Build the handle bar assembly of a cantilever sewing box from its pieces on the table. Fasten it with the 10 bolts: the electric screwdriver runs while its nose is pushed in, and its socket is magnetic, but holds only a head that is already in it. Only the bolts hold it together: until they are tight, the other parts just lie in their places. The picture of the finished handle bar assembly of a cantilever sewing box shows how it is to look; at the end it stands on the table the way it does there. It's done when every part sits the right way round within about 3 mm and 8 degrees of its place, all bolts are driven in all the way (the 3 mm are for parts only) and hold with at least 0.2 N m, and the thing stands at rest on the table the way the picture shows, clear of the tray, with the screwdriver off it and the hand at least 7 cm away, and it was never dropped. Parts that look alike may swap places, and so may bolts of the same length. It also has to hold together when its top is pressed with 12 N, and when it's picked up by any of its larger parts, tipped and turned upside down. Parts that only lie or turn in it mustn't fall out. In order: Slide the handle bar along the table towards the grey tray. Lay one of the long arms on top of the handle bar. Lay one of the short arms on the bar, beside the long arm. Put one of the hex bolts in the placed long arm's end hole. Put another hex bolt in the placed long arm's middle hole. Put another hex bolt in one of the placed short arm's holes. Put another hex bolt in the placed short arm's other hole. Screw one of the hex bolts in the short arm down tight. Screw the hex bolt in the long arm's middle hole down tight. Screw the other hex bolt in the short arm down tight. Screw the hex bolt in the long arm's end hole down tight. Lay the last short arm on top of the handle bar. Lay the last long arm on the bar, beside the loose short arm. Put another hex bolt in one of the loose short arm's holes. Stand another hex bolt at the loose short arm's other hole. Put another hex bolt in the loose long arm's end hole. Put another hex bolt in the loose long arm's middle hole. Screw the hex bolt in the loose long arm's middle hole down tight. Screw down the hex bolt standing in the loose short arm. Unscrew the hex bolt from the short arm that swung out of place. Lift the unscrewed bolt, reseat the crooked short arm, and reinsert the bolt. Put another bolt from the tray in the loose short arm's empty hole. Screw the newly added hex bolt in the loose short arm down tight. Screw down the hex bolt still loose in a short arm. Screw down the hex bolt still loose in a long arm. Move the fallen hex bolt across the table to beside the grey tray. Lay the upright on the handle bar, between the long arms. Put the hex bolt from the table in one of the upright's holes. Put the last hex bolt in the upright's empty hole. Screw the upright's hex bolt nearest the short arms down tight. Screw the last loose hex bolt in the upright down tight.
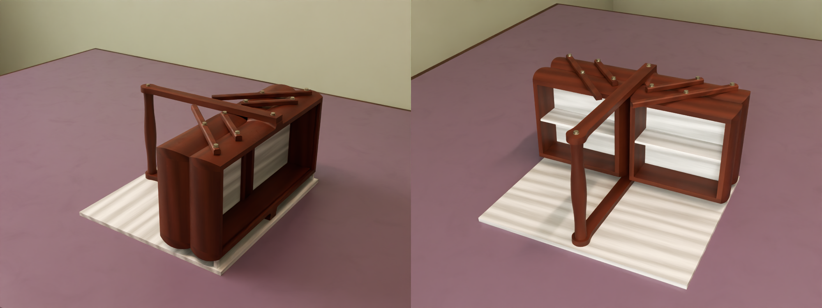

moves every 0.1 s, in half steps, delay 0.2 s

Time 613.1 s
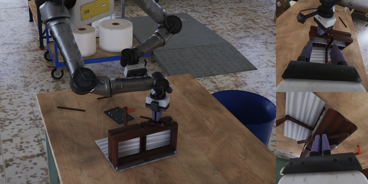C527 R531748666503600498582496443006e450695651 L513723703543538418411499454054e549682797

R500502500499452502500
R498502499500394500500
R498500499501380498500
R501498498500380500500e513468458
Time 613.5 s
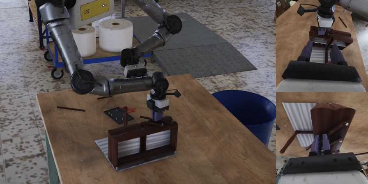C527 R531749666502600497577496436014e450694651 L513723703543538418411499454054e549682797

R502498501500382500500
R500500500500380500500
R499500502502380501500e515466468
R500498500502382501500
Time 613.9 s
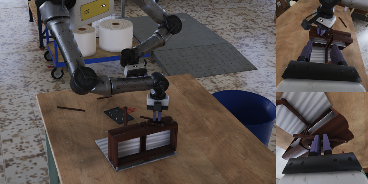C527 R532749667505600500595496532010e453688643 L513723703543538418411499454054e549682797

R501498498500382500500
R500500500500380500500
R500500500500382500500e518466476
R501500498500382500500
